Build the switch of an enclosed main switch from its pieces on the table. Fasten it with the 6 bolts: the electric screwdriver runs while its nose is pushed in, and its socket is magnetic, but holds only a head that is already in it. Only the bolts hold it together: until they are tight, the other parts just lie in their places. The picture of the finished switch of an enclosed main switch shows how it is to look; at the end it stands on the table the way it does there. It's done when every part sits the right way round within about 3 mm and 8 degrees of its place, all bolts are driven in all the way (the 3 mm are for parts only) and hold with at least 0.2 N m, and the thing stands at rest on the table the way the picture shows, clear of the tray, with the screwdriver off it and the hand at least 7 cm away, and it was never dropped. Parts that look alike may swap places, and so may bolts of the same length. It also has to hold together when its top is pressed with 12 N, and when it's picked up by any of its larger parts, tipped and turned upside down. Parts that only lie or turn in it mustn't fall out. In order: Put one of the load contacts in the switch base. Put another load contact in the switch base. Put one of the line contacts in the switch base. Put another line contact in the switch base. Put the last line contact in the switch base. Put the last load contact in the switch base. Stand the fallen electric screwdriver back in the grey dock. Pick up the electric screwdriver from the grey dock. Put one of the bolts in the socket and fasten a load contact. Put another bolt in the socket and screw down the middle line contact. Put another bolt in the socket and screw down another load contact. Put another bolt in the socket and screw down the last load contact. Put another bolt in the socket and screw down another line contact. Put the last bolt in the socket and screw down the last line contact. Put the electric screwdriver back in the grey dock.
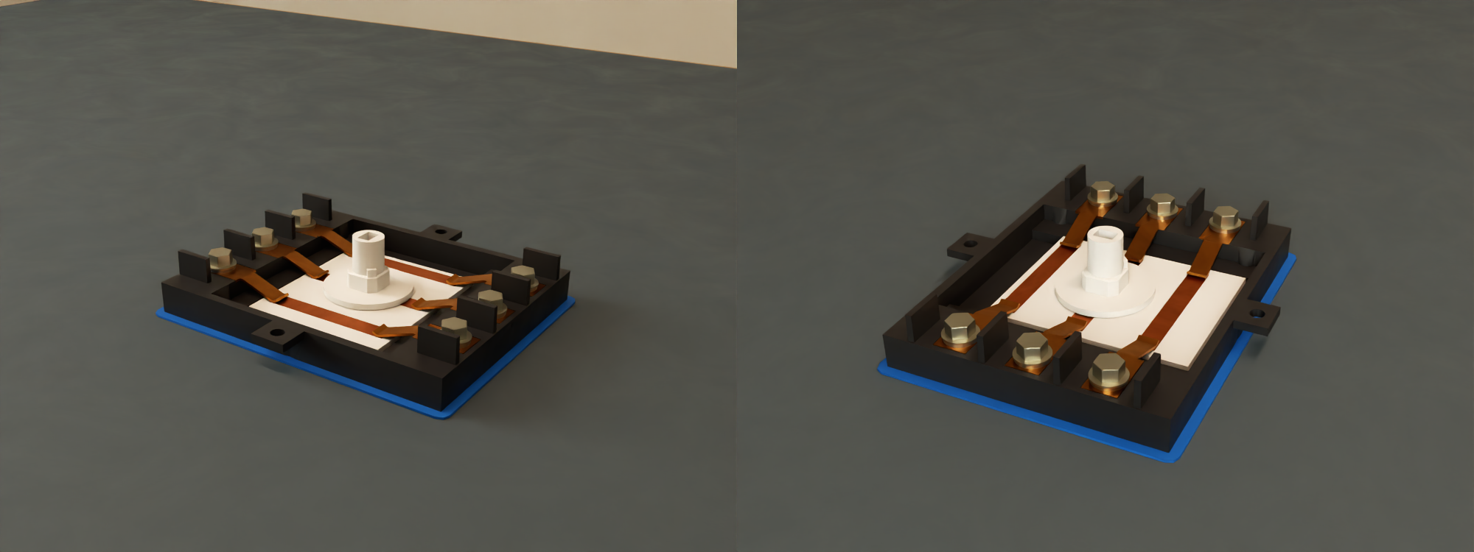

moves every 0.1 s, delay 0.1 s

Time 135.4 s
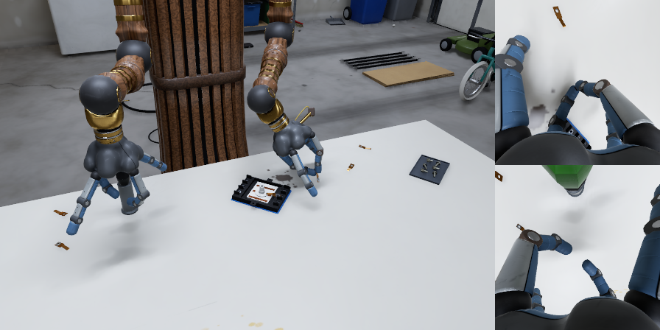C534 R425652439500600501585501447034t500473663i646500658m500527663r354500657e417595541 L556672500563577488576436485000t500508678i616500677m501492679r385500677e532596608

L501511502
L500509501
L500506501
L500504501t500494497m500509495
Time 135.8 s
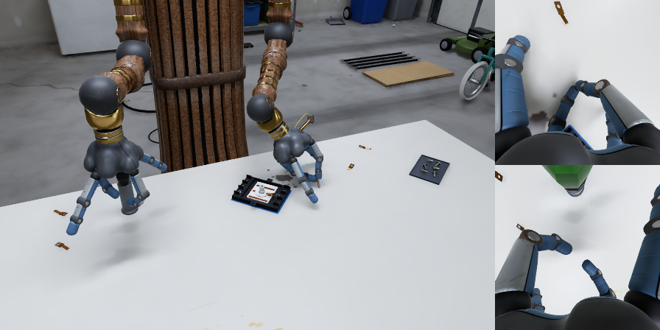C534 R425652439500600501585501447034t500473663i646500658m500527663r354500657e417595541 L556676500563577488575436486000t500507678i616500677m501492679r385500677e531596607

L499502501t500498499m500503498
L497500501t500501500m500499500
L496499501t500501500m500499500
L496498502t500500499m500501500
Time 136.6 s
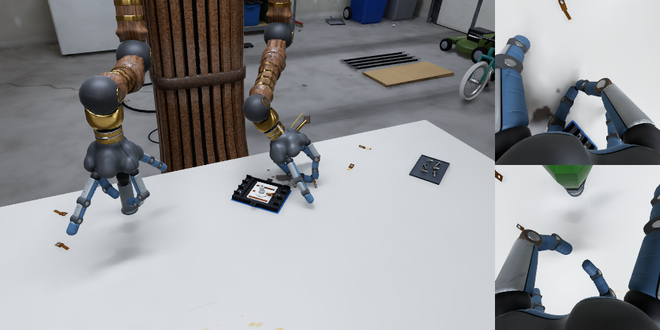C534 R425652439500600501585501447034t500473663i646500658m500527663r354500657e417595541 L553676500563577488575436485001t500510678i616500676m500489679r384500677e531596608

L490497503t500513500m500486500r483500490
L489496503t500508501i515500490m500491501r484500489
L489492503i512500491r487500490
L490488502i510500492r490500493
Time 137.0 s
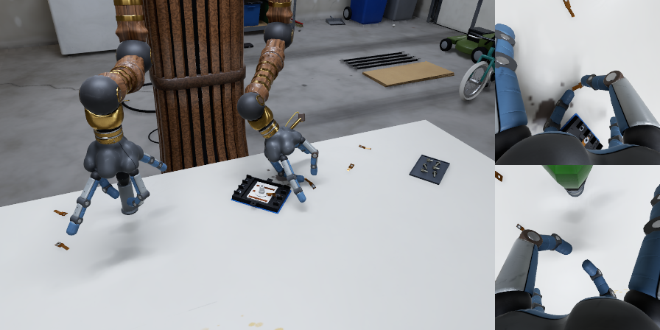C534 R425652439500600501585501447034t500473663i646500658m500527663r354500657e417595541 L548674501563577487575436485029t500524679i637500665m500476678r365500665e531596608

L490487500501500505500
L488488496502500510500t500501500i504500497m500499500r496500497
L488492493504500516500r497500498
L488495489505500521500
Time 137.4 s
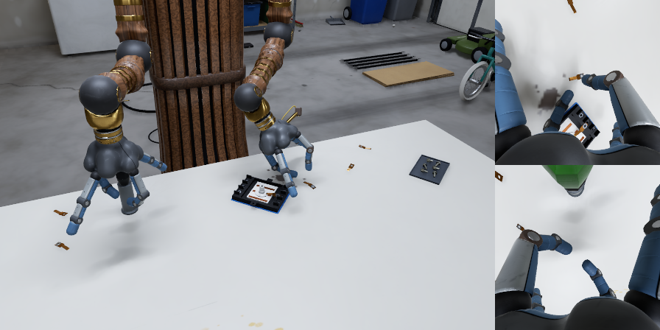C534 R425652439500600501585501447034t500473663i646500658m500527663r354500657e417595541 L542669500554583489582445484031t500525679i646500657m501475679r356500659e531596607

L488497486505500524500
L487498485505500525500
L488500487504499524500
L490500488504499522500t500501500m499499500
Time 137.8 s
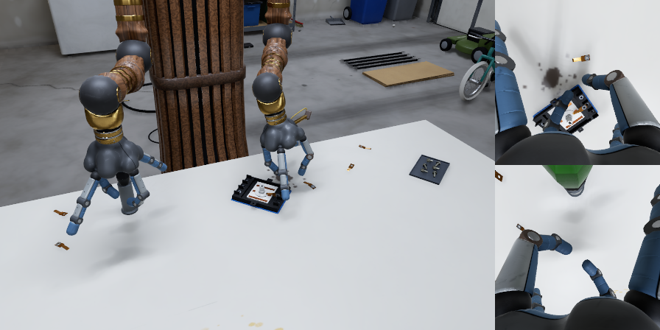C534 R425652438500600501585501447034t500473663i646500658m500527663r354500657e417595541 L536669494522598496596478481032t500526679i646500657m500474679r354500657e529596600

L493500492503500516500
L496499495501500510500
L498499498500500505500
L500499500500500502500
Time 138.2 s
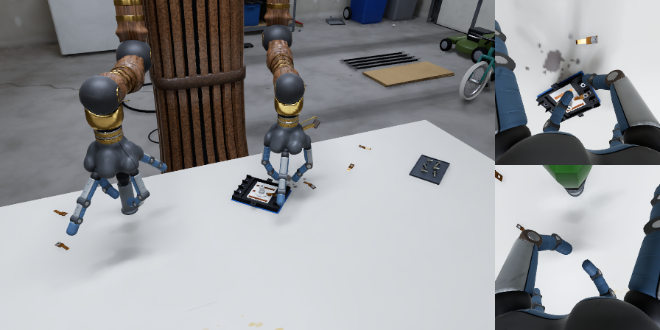C534 R425652438500600501585501447034t500473663i646500658m500527663r354500657e417595541 L532669491501600500598499481034t500527679i646500657m500473679r354500657e528596595

hold
hold
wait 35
Lt500502501m500498501
Lt500519506m500481506
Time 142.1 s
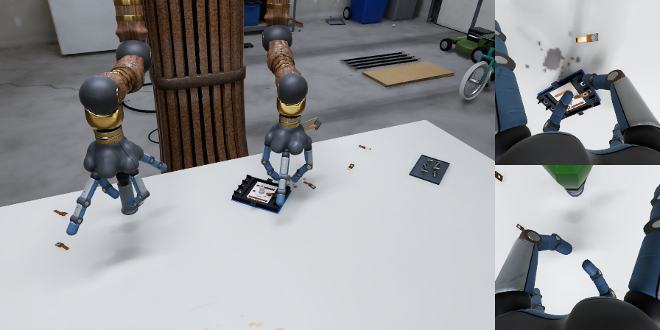C534 R425652439500600501585501447034t500473663i646500658m500527663r354500657e417595541 L532669491500600500598500481034t500527679i646500657m500473679r354500657e528596595

Lt500544507m500452507
Lt500561503m500433502
Lt500561495m500434494
Lt500542493
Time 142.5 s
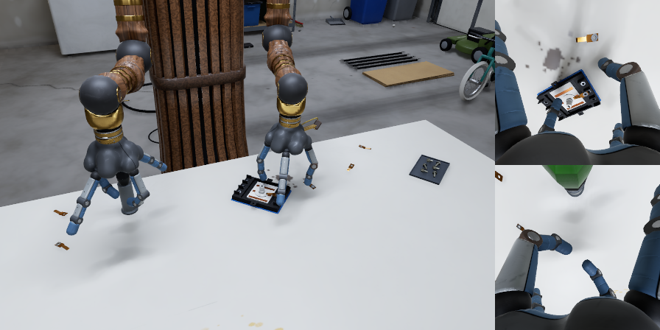C534 R425652439500600501585501447034t500473663i646500658m500527663r354500657e417595541 L532669491500600500598500481156t500587685i646500657m500412685r354500657e528596595

hold
Lt500509497
hold
hold
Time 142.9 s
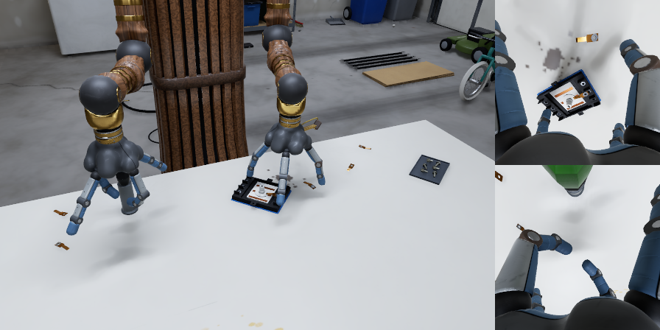C534 R425652439500600501585501447034t500473663i646500658m500527663r354500657e417595541 L532669491500600500598500481195t500610679i646500657m500391679r354500657e528596595

hold
hold
Lt500499500
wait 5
R498500499 Lt500498500m500501500
R495501495 L501498502500498500500
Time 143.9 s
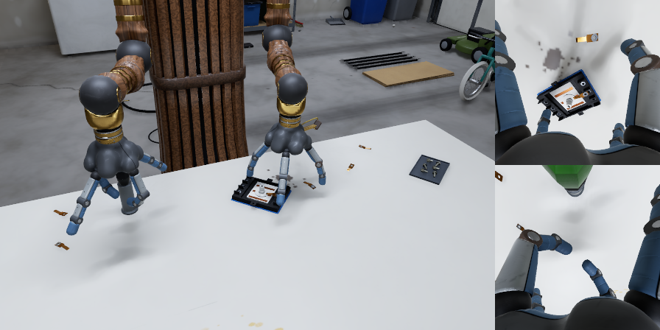C534 R425652438500600501585501447034t500473663i646500658m500527663r354500657e417595541 L532669491500600500598500481195t500609679i646500657m500391679r354500657e528596595

R490504489 L503496502500497500500t500494500m500505500
R484510481e496496482 L505495502500495500500m500505500
R479517476 L506494503500493500500t500491500m500509500
R475523474 L507493503500493500500t500497501m500504501
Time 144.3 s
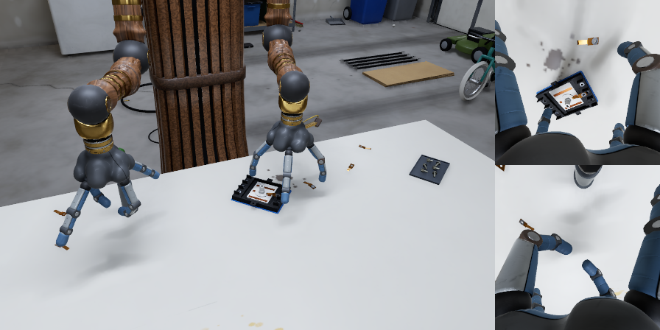C534 R418657430500600501585501447034t500473663i646500658m500527663r354500657e416593533 L534667491500600500599500489185t500602679i646500657m500397679r354500657e529596596

R476528475499500500500 L507493503500492500500t500491502i497500502m500515503r503500503
R478532478 L507493503500491500500t500481503i494500505m500531504r506500505
R482532482 L507495503500491500500t500480503i492500507m500532503r507500506
R488526487 L508496503500492500500t500473500i492500506m500540498r508500506
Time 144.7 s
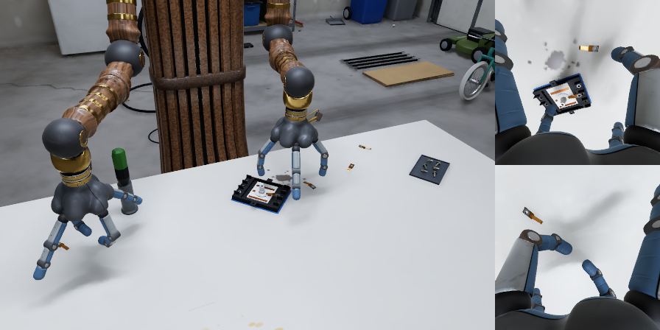C534 R408671420500600502585501447034t500473663i646500658m500527663r354500657e414590522 L537665492500600500600500502141t500584682i641500662m500424683r359500662e529596597

R492518492 L508496503500492500500t500483498i492500506m500522496r508500506
R496510496 L508496503500491500500t500470492i492500506m500535487r508500506
R498503499 L508497503500491500500t500475493i492500505m500522490r508500505
L508498503500491500500t500504500i511500491m500483501r489500491
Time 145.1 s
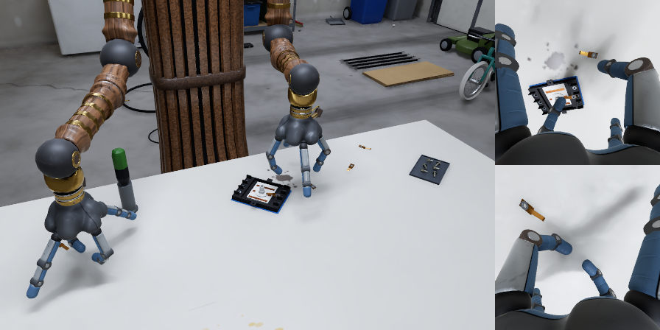C534 R406677417500600501585500447034t500473663i646500658m500527663r354500657e413589519 L540663493500600500599500516072t500552676i632500669m500461673r368500668e529596597

R501499501 L508499503500491500500t500506503i512500491m500481506
L508499503500492500500t500510503i514500489m500479506r486500489
L508499503500492500500t500493500i507500494m500501501
R500499501 L508500504500491500500t500494500i503500497
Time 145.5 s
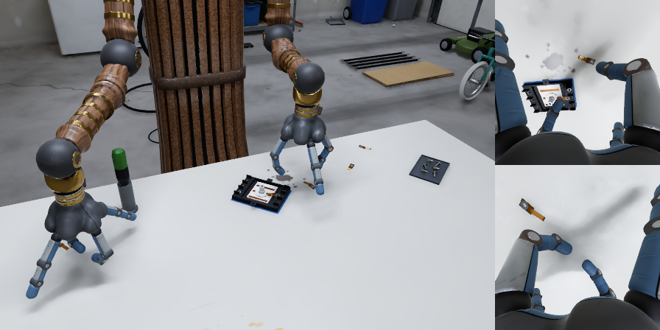C534 R406677417500600500585500447034t500473663i646500658m500527663r354500657e413589519 L543663494500600500596500529098t500559679i644500659m500441679r355500658e530596597

L508501504500491500500t500495500
L508501504500492500500t500495500m500505500
L507501504500492500500t500491499m500509500
L507502503500491500500t500488494m500512495
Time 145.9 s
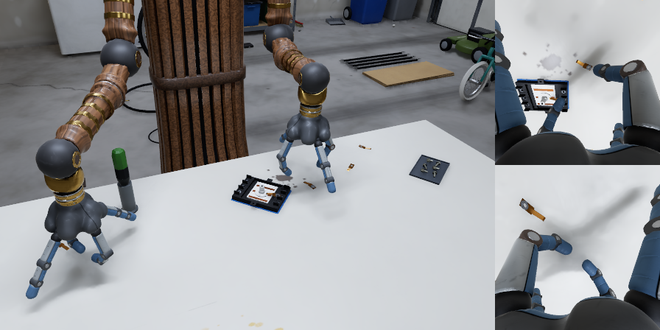C534 R406677417500600500585500447034t500473663i646500658m500527663r354500657e413589519 L547664495500600500591500542083t500551679i646500657m500448679r354500658e530596598

L508502503500491500500t500488491m500512491
L508503503500491500500t500490489m500511489
L507505503500492500500t500488489m500512488
L508506503500492500500t500489493m500512492
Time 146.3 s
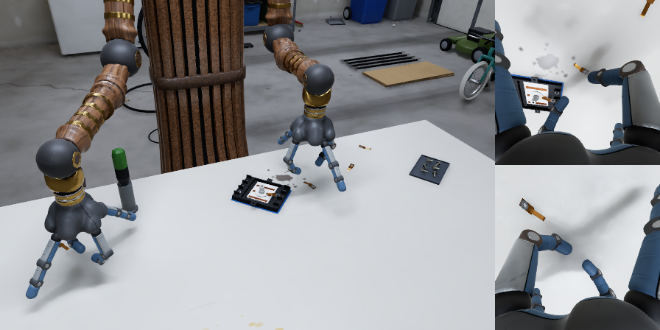C534 R406677417500600500585500447034t500473663i646500658m500527663r354500657e413589519 L550666496500600500584500554053t500536667i646500657m500463668r354500658e530596598

L508505503500492500500t500492496m500511495
L506505503499492500500m500510499
L505505503499494500500t500498500m500509500
L504504502500496500500t500498500m500505500
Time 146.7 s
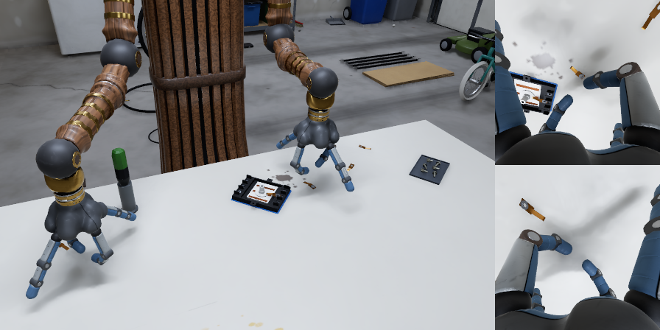C534 R406677417500600500585500447034t500473663i646500658m500527663r354500657e413589519 L553668497500600500577500563032t500528663i646500657m500476664r354500657e530596599

L503502502500497500500t500497500m500506499
Lt500496500
L501500501t500494500
Lt500495500
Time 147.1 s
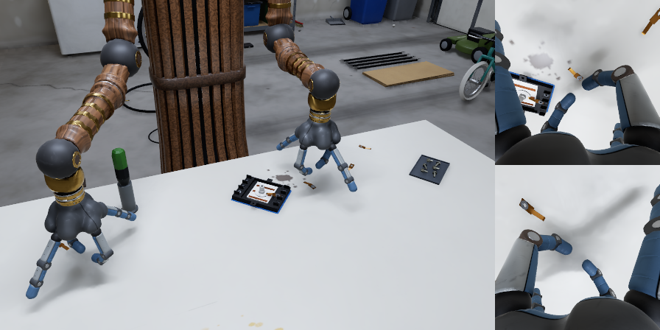C534 R406677417500600500585500447034t500473663i646500658m500527663r354500657e413589519 L553669497500600500576500565022t500523663i646500657m500481663r354500657e530596599

Lt500495500
Lt500498498i499500501m500504498r501500501
Lt500496497i494500505m500508496r507500506
Lt500499500i501500500m500500501r499500500
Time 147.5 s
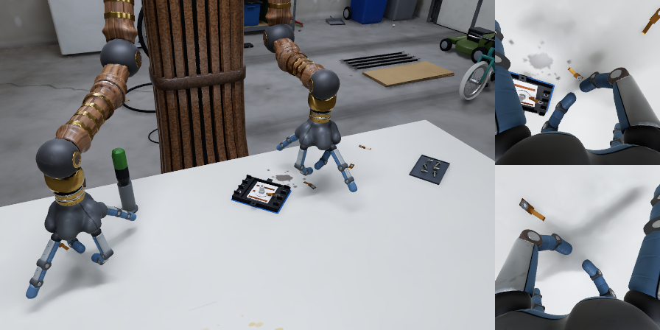C534 R406677417500600500585500447034t500473663i646500658m500527663r354500657e413589519 L553669497500600500576500565014t500519661i645500658m500485661r355500659e530596599

hold
hold
Li501500499
hold
hold
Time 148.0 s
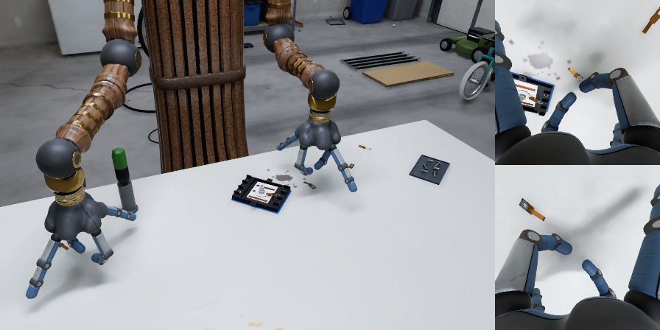C534 R406677417500600500585500447034t500473663i646500658m500527663r354500657e413589519 L553669497500600500576500565016t500518663i646500658m500483663r354500657e530596599

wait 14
L500502501
L499509502
L499517502
L499525503
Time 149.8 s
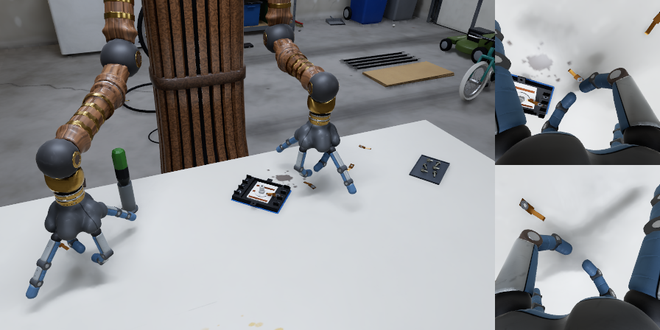C534 R406677417500600500585500447034t500473663i646500658m500527663r354500657e413589519 L553673497500600500576500565016t500518663i646500657m500483663r354500657e530596599

L499526504
L499520503
L500513501
L501507501
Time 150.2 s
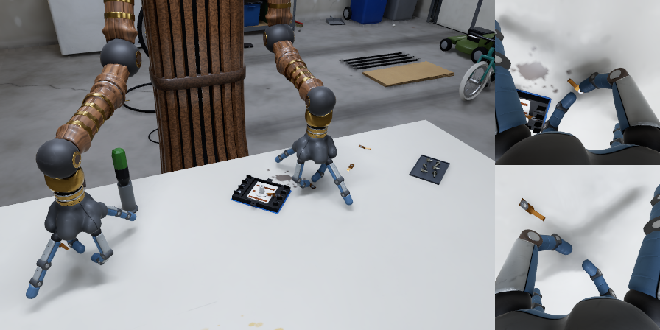C534 R406677417500600500585500447034t500473663i646500658m500527663r354500657e413589519 L553683498500600500576500565016t500518663i646500657m500483663r354500657e530596598

L501504501
L500503501
hold
Lm500499500
Lt500499500
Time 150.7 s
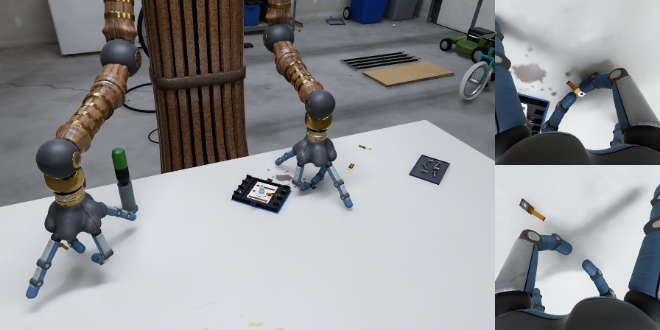C534 R406677417500600500585500447034t500473663i646500658m500527663r354500657e413589519 L553684498500600500576500565015t500517662i646500657m500482662r354500657e530596598

L500501502
hold
Lt500498499i497500502m500503498r503500503
Li492500506m500504498r507500506
L500501501
Li493500505m500503499r508500506
Lt500499500i494500505r508500506
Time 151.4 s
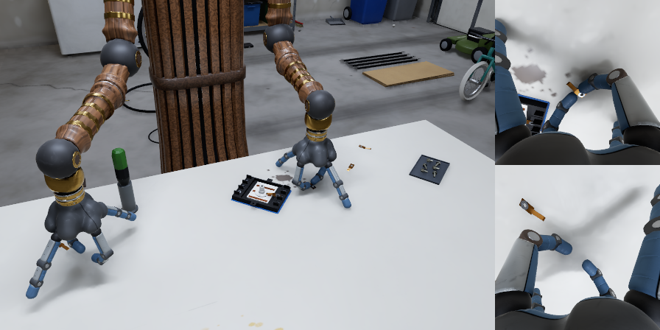C534 R406677417500600500585500447034t500473663i646500658m500527663r354500657e413589519 L553684498500600500576500565010t500516661i639500662m500486660r360500663e530596598

Lr508500506
Li494500505r508500506
Lt500499500i492500506m500501500r508500506
hold
Lr508500506
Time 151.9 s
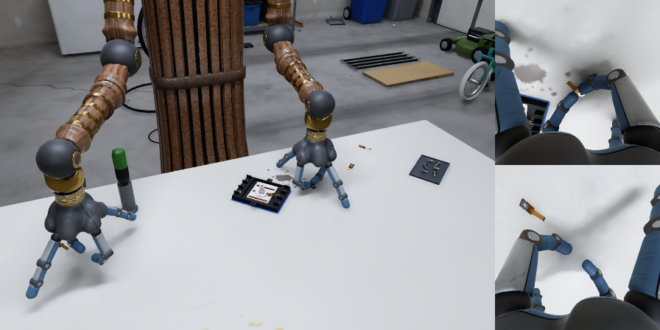C534 R406677417500600500585500447034t500473663i646500658m500527663r354500657e413589519 L553684498500600500576500565008t500515661i638500664m500487660r362500664e530596598

Li492500506
Lt500499499m500502499
Lr506500505
L500502502
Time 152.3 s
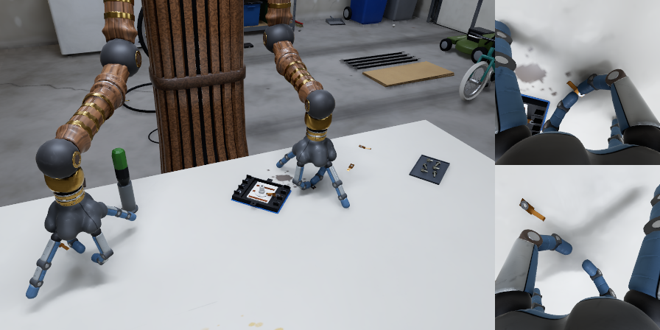C534 R406677417500600500585500447034t500473663i646500658m500527663r354500657e413589519 L553684498500600500576500565008t500515662i638501664m500487661r363500665e530596598

Lr505500504
Lr504500503
Li492499505
hold
hold
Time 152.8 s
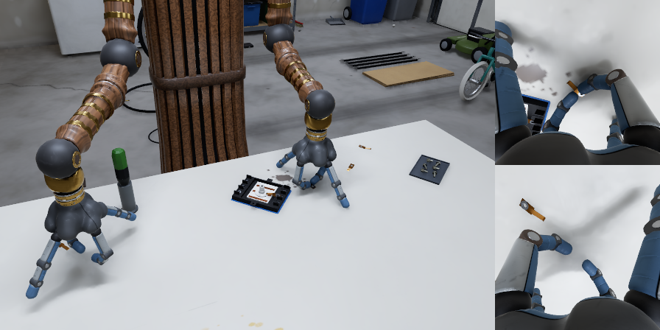C534 R406677417500600500585500447034t500473663i646500658m500527663r354500657e413589519 L553684498500600500576500565008t500515661i637500665m500487661r363500665e530596598

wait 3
L501500501
L501497501
L500494501i492500505
L500491502i492500505
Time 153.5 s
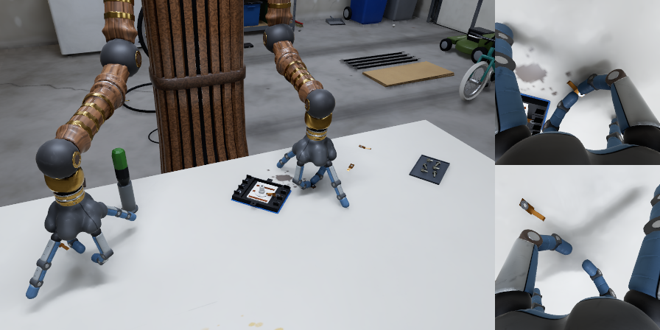C534 R406677416500600500585500447034t500473663i646500658m500527663r354500657e413589519 L553683498500600500576500565008t500515661i633500667m500487661r366500667e530596599

L500491502i493500504
L500494501
hold
hold
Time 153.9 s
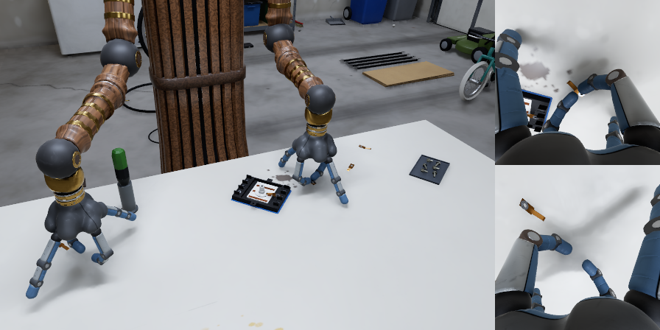C534 R406677417500600500585500447034t500473663i646500658m500527663r354500657e413589519 L552680498500600500576500565008t500515661i625500672m500487661r368500669e530596599

L501499501
hold
hold
Lt500499500
hold
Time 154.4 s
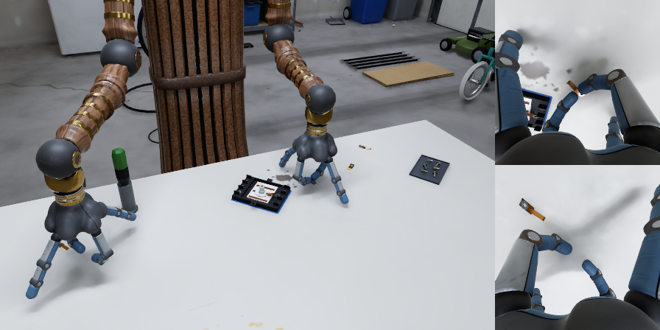C534 R406677417500600500585500447034t500473663i646500658m500527663r354500657e413589519 L553680498500600500576500565008t500515661i625500672m500487661r368500669e530596599

hold
Lt500498499
hold
hold
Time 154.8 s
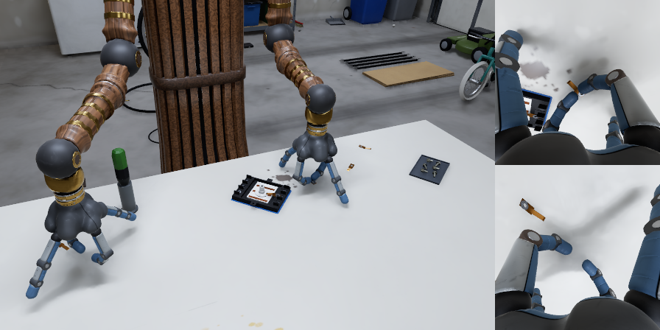C534 R406677417500600500585500447034t500473663i646500658m500527663r354500657e413589519 L553680498500600500576500565007t500515662i625500672m500487661r368500669e530596599

hold
hold
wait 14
Lm500502500
L499496501500499500500i501500500m500501500r497500498
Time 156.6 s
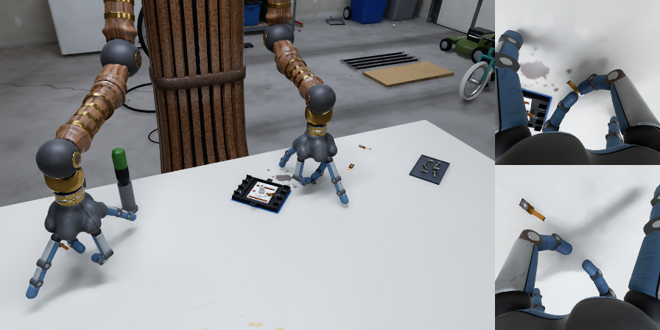C534 R406677417500600500585500447034t500473663i646500658m500527663r354500657e413589519 L553680498500600500576500565007t500514662i625500672m500487661r368500669e530596599

L498492500i502500499
L493486498500497500500i503500499m500502499r496500497
L486481496500493500500i503500498
L476480491500489500500i503500498r497500498
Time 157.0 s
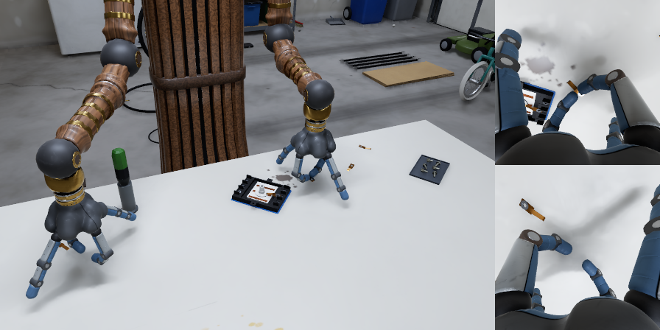C534 R406677417500600500585500447034t500473663i646500658m500527663r354500657e413589519 L549674497500600500572500570007t500514662i628500671m500487662r366500667e530596599

L467482488500485500500i503500498
L462489487501483500500
L461498487501483500500i502500499r498500498
L468504489500486501500t500499500
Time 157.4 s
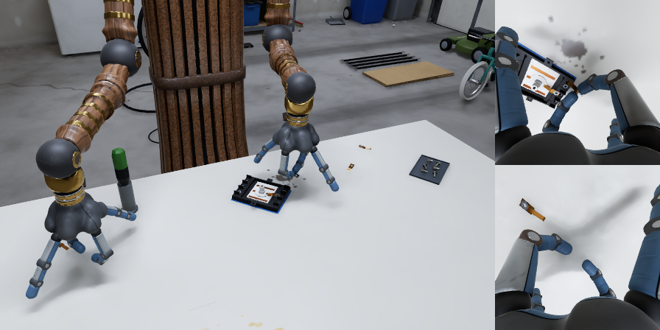C534 R406677417500600500585500447034t500473663i646500658m500527663r354500657e413589519 L533670491501600501552499586007t500514662i631500669m500487662r363500666e528596595

L477507492500490501500i501500499
L488506496500494501500r503500502
L495502498499497500500i501500499r504500503
L499501501r504500503
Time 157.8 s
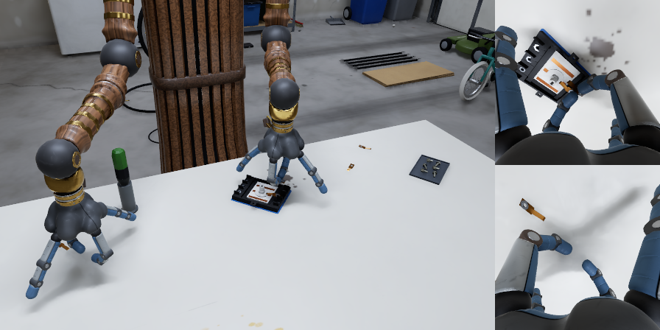C534 R406677417500600500585500447034t500473663i646500658m500527663r354500657e413589519 L526672488501600500542499591007t500514663i631500668m500487662r365500666e527596592

L500500502r503500502
hold
hold
hold
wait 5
